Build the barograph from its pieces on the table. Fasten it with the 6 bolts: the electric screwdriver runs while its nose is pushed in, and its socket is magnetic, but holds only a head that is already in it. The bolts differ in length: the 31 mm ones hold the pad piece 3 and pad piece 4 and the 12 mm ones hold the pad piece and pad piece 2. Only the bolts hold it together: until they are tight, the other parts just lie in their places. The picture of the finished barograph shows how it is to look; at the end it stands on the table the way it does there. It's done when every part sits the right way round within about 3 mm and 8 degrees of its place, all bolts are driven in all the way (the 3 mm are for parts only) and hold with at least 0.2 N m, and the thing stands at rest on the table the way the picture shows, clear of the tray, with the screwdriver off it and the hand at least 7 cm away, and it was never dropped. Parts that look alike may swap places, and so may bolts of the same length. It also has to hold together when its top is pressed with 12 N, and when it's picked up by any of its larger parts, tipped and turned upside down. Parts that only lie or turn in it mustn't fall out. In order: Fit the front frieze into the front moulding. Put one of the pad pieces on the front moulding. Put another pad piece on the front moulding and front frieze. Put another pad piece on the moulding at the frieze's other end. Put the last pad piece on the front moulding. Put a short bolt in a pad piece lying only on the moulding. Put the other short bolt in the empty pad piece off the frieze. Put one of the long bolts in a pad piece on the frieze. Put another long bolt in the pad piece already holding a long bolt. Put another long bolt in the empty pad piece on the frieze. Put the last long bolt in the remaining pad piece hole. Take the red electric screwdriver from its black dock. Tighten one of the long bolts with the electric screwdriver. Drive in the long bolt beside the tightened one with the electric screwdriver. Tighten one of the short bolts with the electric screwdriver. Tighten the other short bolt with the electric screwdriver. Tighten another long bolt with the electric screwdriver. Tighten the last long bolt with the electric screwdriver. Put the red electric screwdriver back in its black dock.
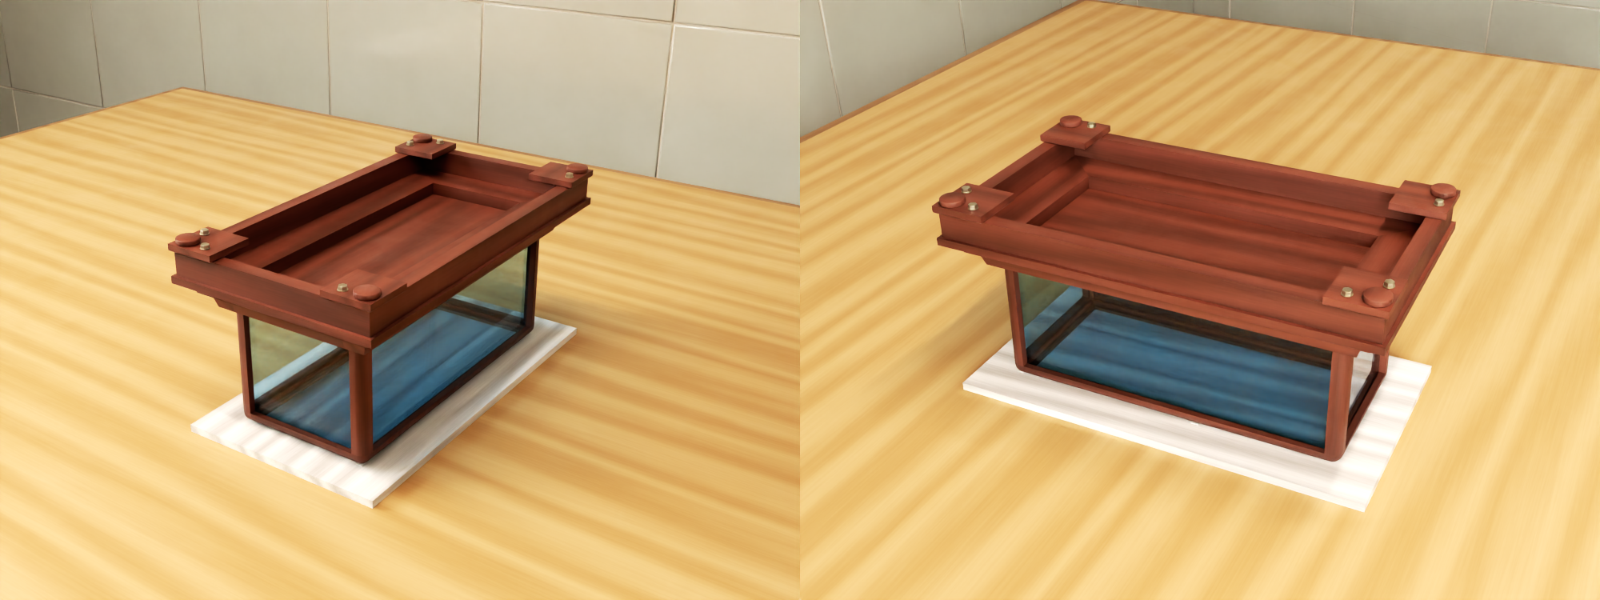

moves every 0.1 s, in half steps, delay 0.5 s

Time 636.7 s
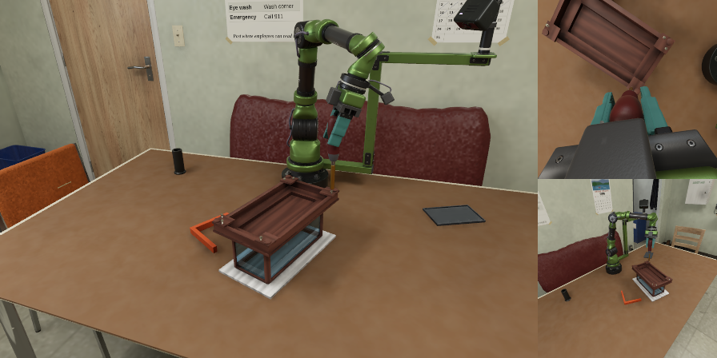C525 R533583472467594496491501600039e526526548

R500510500
R500510500
R500510498
R500512500
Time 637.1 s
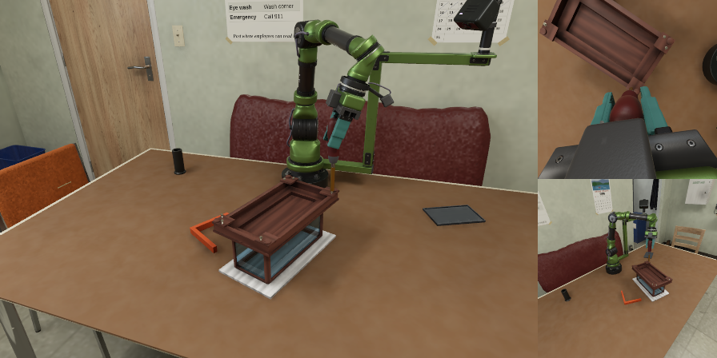C525 R533584472467594496491501600039e526526548

R500512500
hold
hold
hold
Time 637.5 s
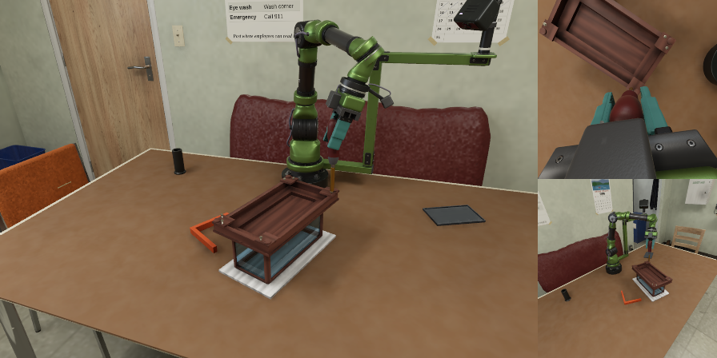C525 R533584472466594496491501600039e526526547

hold
hold
R500508498
hold
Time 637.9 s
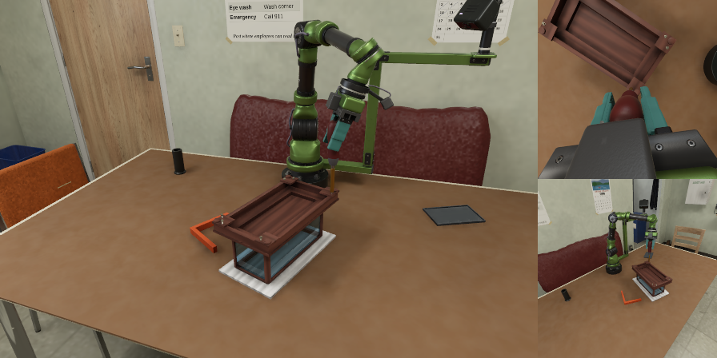C525 R533585472466594496491501600039e526526547

R500506498
hold
hold
hold
